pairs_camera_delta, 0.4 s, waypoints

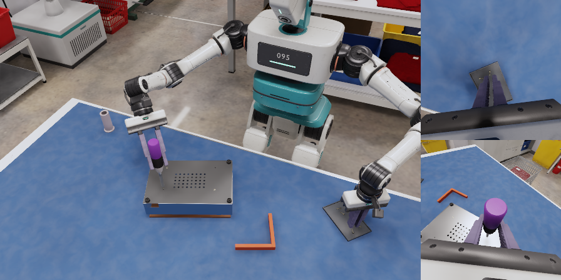R -168 78 1177, 28 96 1, -94 27 -21, 36. L 478 277 1211, 4 68 73, -99 12 -5, 10. Base. Camera 1111, -5 -71 -70

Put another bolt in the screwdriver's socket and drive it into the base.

R: position x=+0 y=+0 z=+2 rotation rx=+0.3 ry=-0.5 rz=+0.0 grip=-36 | L: position x=+1 y=+4 z=+4 rotation rx=-0.1 ry=+0.1 rz=+0.0 grip=+1 | base forward=+0 left=+0 turn_left=+0.0
